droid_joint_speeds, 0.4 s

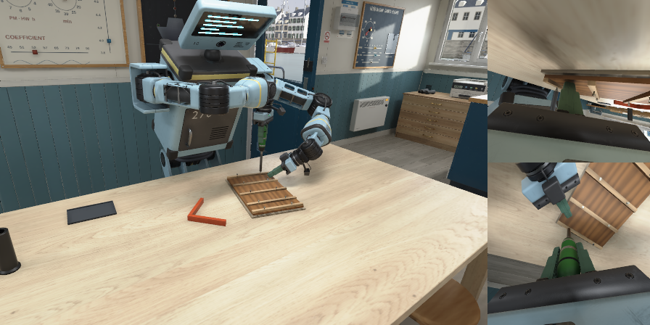R joints 116 -14 -90 101 -90 90 84, 276 148 942, 0 0 -100, 50 -87 0, 29. L joints 92 53 -99 104 -57 67 78, 325 167 790, -55 -55 -63, 71 -70 0, 0. Torso joints 416. Base. Camera 1241 -632 1321, -76 54 -37, 57 82 3

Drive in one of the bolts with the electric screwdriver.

[0.00, -0.01, -0.01, 0.00, 0.00, 0.00, 0.00, 1.00, 0.00, 0.00, 0.00, 0.00, 0.00, 0.00, 0.00, 1.00, 0.000, 0.000, 0.000, 0.000]
